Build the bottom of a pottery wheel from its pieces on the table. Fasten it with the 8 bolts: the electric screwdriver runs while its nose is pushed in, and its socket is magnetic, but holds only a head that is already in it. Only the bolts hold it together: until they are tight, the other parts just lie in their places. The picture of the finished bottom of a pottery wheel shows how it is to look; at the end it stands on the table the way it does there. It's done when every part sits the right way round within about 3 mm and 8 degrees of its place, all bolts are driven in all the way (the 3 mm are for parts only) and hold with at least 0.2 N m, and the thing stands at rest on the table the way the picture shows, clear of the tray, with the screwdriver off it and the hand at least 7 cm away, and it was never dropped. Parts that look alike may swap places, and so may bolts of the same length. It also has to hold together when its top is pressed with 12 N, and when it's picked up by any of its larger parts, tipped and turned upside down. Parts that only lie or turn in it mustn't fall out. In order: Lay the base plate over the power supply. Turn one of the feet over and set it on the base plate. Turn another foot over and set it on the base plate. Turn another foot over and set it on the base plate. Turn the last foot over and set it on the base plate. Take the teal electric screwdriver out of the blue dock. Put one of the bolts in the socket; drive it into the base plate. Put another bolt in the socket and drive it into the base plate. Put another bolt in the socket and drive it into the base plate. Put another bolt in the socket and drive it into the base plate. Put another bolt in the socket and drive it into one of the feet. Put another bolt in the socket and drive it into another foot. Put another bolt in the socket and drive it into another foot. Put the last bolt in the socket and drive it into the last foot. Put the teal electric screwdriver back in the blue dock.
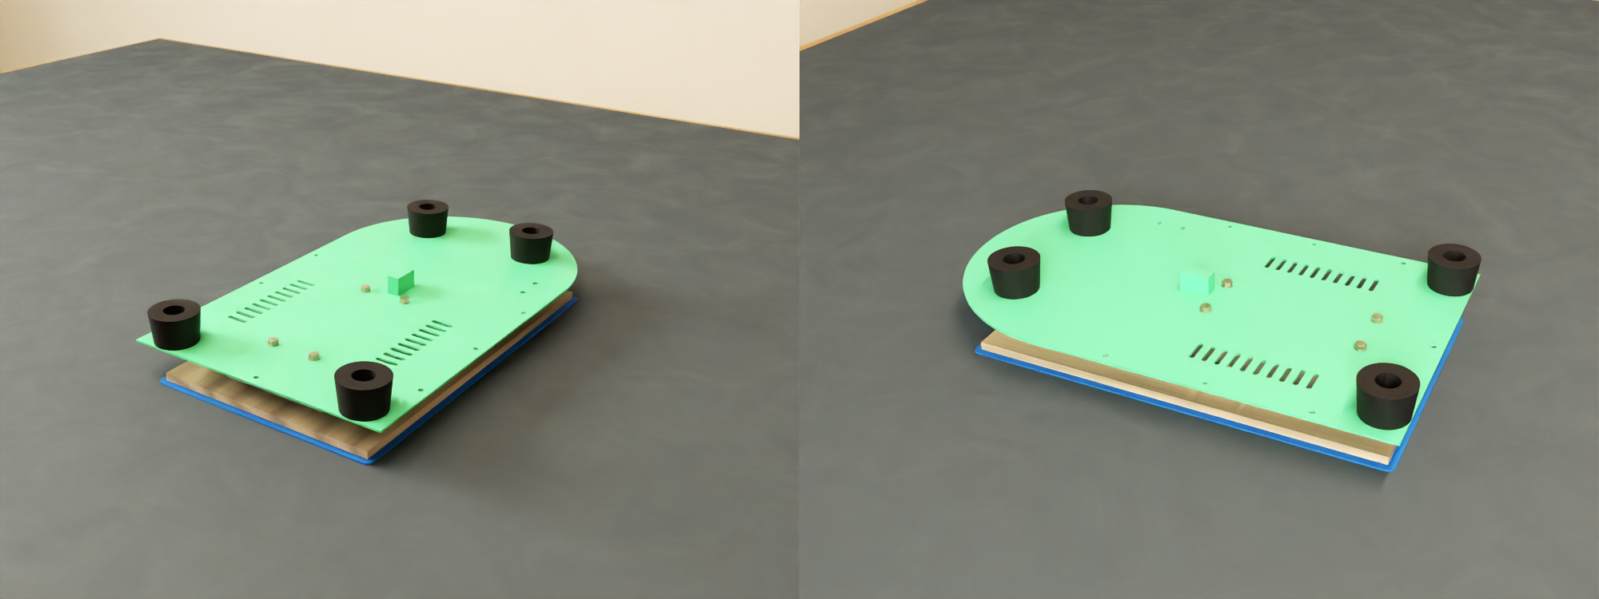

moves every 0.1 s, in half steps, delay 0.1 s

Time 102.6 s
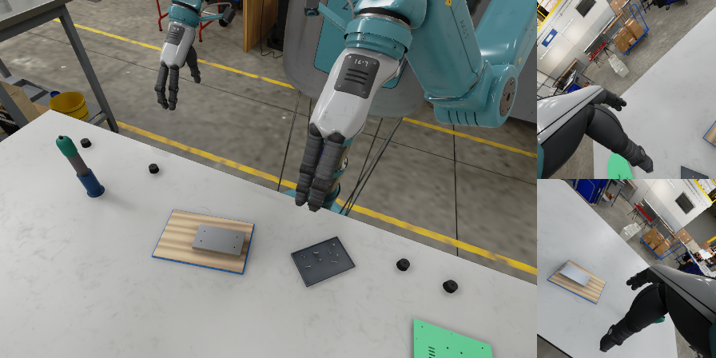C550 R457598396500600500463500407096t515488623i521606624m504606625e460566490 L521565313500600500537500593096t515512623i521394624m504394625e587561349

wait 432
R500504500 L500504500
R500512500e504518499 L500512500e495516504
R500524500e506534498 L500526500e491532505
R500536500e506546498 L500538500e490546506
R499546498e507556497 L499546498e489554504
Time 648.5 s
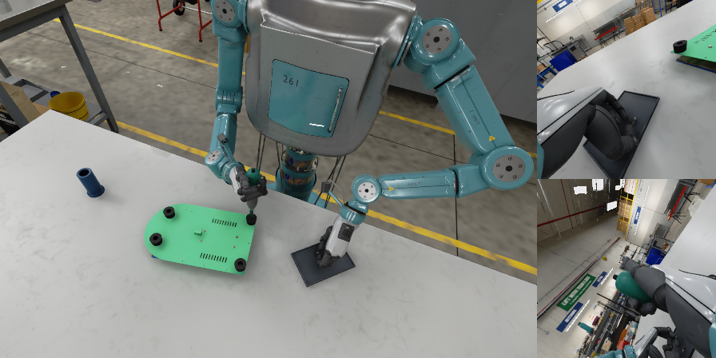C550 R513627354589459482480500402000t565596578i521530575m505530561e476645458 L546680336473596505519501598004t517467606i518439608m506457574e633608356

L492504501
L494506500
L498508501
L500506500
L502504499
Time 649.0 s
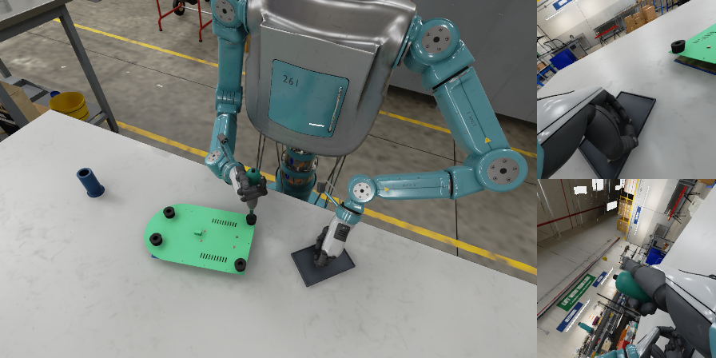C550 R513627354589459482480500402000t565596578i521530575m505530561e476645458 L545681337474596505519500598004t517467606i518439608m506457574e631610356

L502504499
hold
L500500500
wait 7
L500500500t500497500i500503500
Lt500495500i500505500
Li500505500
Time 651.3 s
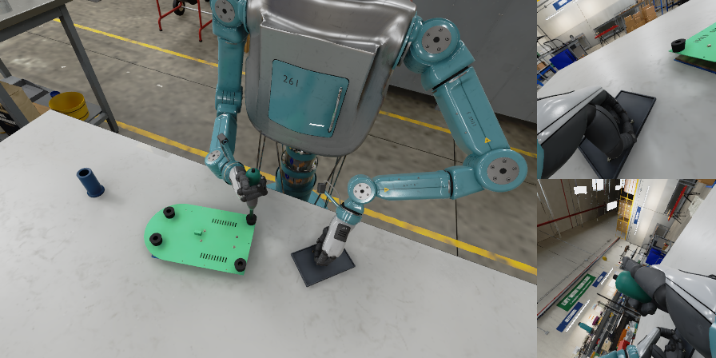C550 R513627354589459482480500402000t565596578i521530575m505530561e476645458 L545681337474596505519500598000t517462606i519449608m506457572e631610356

hold
hold
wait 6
R499504498 L500500500
R499500498 L500496500
R499496498e490498502 L500490500
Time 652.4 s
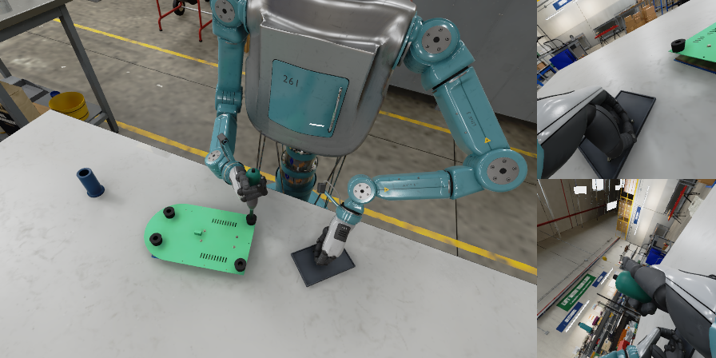C550 R513627354589459482480500402000t565596578i521530575m505530561e476645458 L545681337474596505519500598000t518462606i519449608m506457570e631609356

R498490501e482498503 L497484499501500502500
R498480501 L493476498502502506500
R497466499e480498499 L481466496505502513500
R502456495 L466462496507504525500
R506444487500498500500 L447462495512506536500
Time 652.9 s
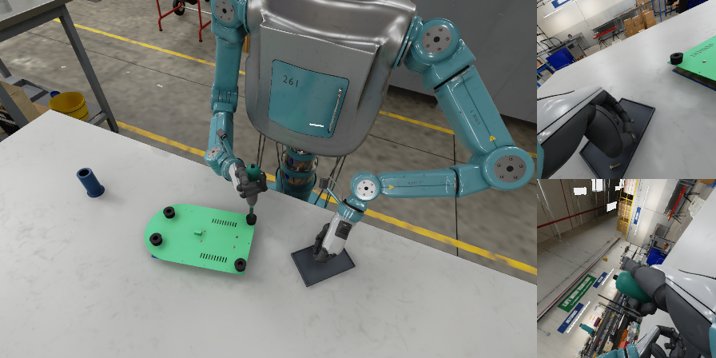C550 R513621353589458482480500402000t564596578i521530575m505530561e471644457 L541674336464593509520498598000t518462606i519449608m506457570e633607355

R510434475500494500500 L436462490515506544500
R515428462501490502500 L430460486515508550500
R519426454501488502500 L431460484516508554500
R523422448501486502500e448472409 L435460482517508556500
R523422444501484502500e451464401 L440460483517508556500
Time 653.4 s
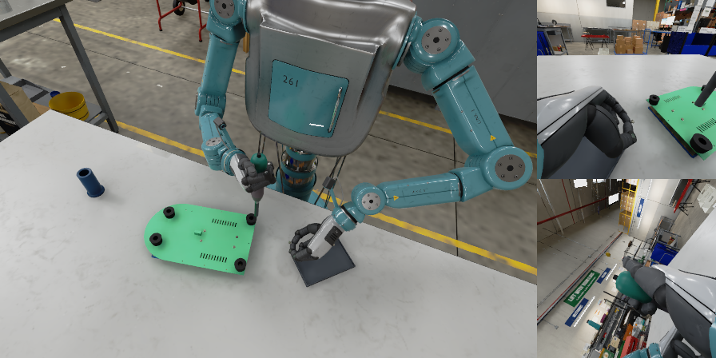C550 R517602344590458490489500401000t564596578i521530575m505530561e460640440 L522662333429566524529496596000t517462606i519449608m506457570e632609356

R523422442501486502500 L448460481518508557500
R525424441501486502500e473452401 L458462480518508557500
R525422443501486502500 L469462475518508557500
R522422445500486500500 L479462474517508556500
R519426448500488500500e496444418 L487464473517508556500
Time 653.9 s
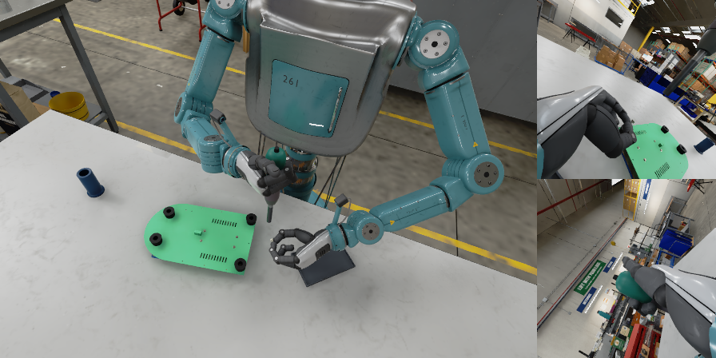C550 R523581329591458503503500400000t564596578i521530575m505530561e455628415 L511650328409518538538497592000t517462606i519449608m506457570e625620361

R517438455501490502500 L494464472517508556500i500502499
R510456466501492502500 L500466472516508552500
R505472481 L502470478514506542500
L502476484510504531500
R499496498501500502500 L501484491505502519500
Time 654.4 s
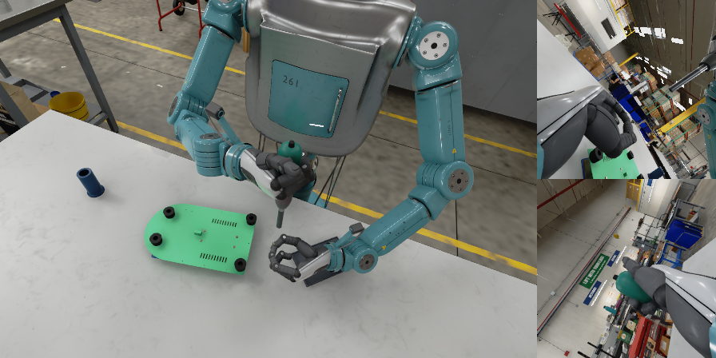C550 R526571322590458509510500400000t564596578i521530575m505530561e456620404 L511640321413476544544502590000t517462606i519449608m506457570e614627362

L500492496
R500500500
L500500500500500500500
hold
hold
hold
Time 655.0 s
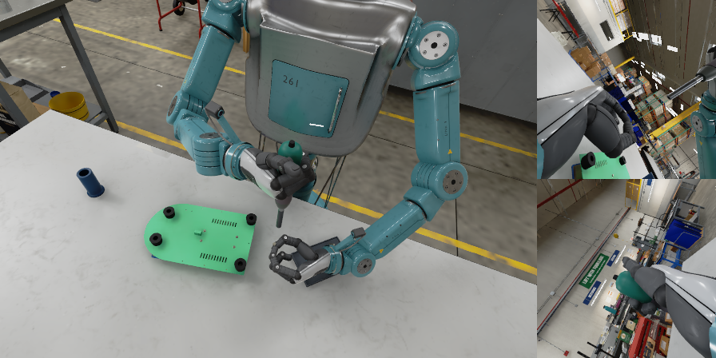C550 R526571322590458509510501400000t564596578i521530575m505530561e455620404 L511639321414472544544503589000t517462606i519449608m506457570e612627362

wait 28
Lt500499500
hold
hold
hold
R500500500 L500500500500502500500
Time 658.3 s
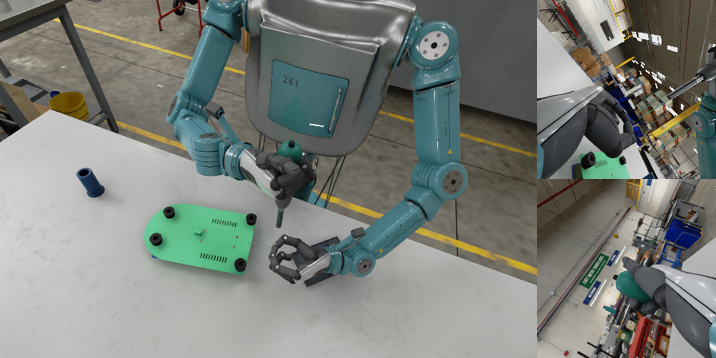C550 R526571322590458509510501400000t564596578i521530575m505530561e455620404 L511639321414472544544503590000t518462607i519449608m506457570e612627362

R501506502500496500500
R500514504500492500500 L500500500499504498500
R497524510500488500500 L500498500499508498500
R498532511501484502500 L501498497499512498500
R497536510501480502500 L499500498497514497500
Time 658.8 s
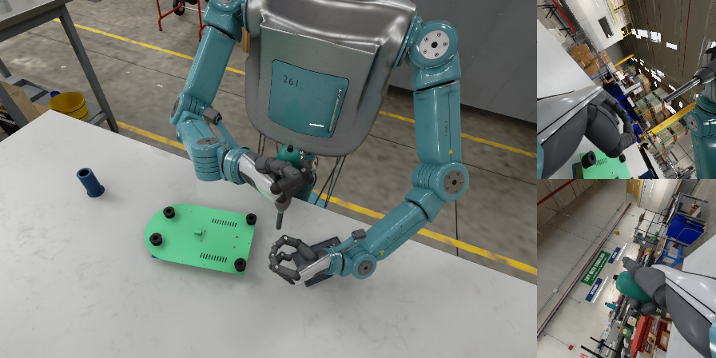C550 R525576324589458516518501402000t564596578i521530575m505530561e458622405 L511639321417473549550503587000t518462607i519449608m506457570e611625360

R497538510499480503500 L500500500497514497500
R497536510499480503500 L500500500499514496500
R498530507499480503500 L500500500499512498500
R501524502499480503500 L498500501499508498500
R502520499501484502500 L498500501499504498500
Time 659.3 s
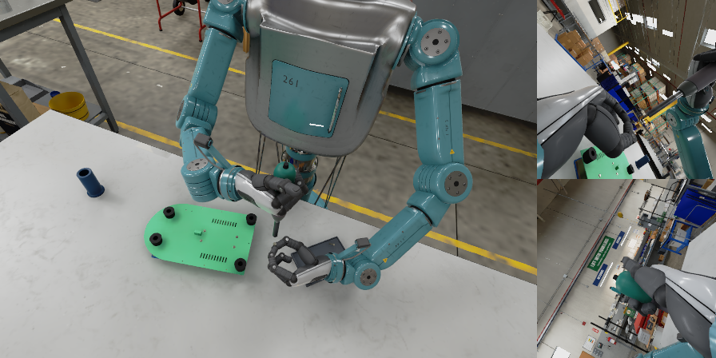C550 R525585326586458531534501406000t564596578i521530575m505530561e461622403 L511639321422476558559503581000t518462607i519449608m506457570e609622356

R500512500500488500500
R500506500498492501500
hold
hold
hold
